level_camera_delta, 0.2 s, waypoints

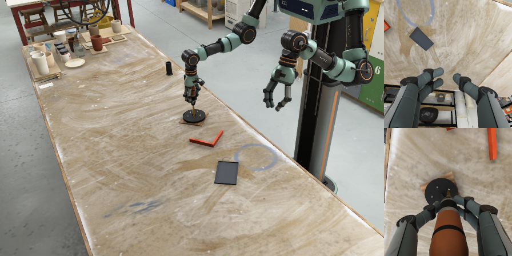R -52 965 1666, 0 100 0, -62 0 -78, 22, tips 0 -21 146, 12 18 146, -12 18 146. L 259 702 1138, -27 93 -25, 61 -4 -79, 17, tips 0 18 146, 12 -16 146, -12 -16 146. Base. Camera 1108, -3 57 82, 100 6 0

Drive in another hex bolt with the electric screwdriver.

R501503497500500500485t500526489i500480491m500478490 L500500500500500500501t500500500i500501500m500500500 B500500500
